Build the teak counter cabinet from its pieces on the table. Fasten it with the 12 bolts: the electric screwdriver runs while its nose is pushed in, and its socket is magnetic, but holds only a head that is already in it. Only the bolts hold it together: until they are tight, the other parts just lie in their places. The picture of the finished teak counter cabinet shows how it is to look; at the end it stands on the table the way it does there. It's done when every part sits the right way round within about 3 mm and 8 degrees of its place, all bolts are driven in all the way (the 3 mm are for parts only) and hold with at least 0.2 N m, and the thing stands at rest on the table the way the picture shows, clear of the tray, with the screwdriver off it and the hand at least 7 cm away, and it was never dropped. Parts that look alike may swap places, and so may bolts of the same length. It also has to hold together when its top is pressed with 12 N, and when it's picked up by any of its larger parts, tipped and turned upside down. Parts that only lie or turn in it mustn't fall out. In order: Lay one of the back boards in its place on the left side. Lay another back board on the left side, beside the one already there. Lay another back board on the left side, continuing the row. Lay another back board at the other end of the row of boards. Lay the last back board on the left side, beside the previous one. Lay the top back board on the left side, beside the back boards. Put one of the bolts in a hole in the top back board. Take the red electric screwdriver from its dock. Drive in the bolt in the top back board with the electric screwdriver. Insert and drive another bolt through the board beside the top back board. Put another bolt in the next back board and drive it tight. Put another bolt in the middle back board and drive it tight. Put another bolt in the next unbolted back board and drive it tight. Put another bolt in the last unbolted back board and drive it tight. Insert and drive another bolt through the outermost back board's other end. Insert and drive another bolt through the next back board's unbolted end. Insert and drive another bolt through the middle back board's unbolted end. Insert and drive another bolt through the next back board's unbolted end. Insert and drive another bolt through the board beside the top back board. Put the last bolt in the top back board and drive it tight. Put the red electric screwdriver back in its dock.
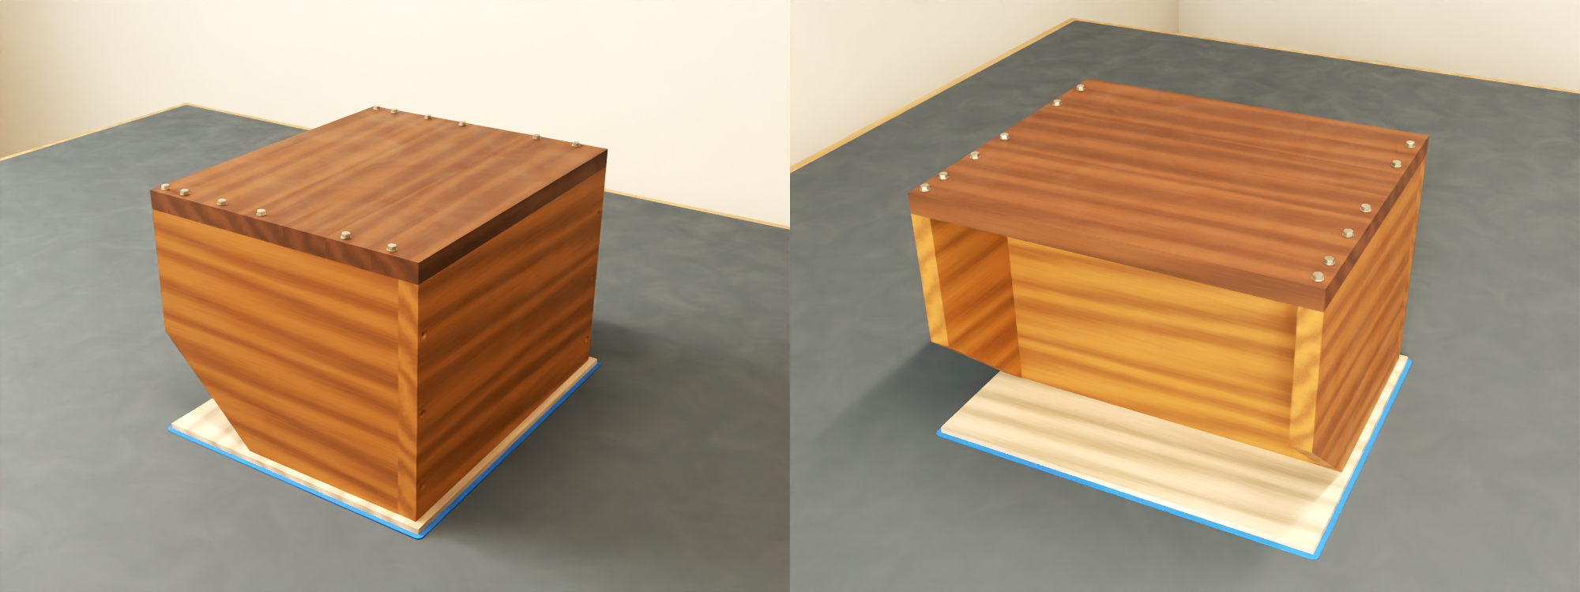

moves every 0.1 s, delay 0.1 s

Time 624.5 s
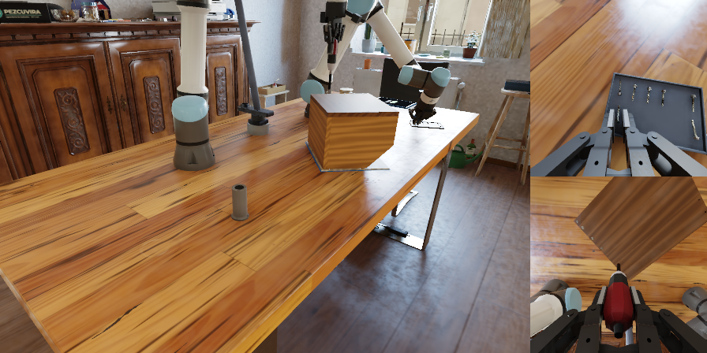C525 R562527588500600500440500420031 L684614652504584555600500493010

hold
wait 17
L500500500500500500490
hold
hold
hold
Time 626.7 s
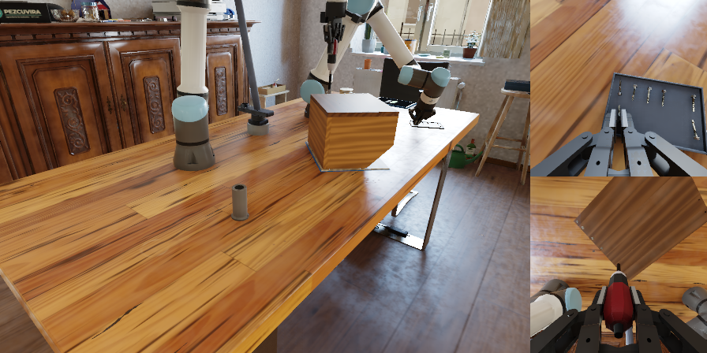C525 R562527588500600500440500420031 L684615652504584555600500493006

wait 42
R499500501
R497501503
R495502505
R495502505
hold
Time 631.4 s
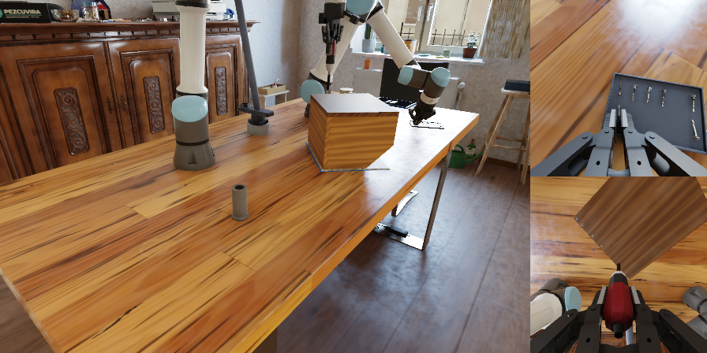C525 R561528589500600500440500420031 L684615652504584555600500493006

R499499501
hold
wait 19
R500501500
R500503500
R500505500
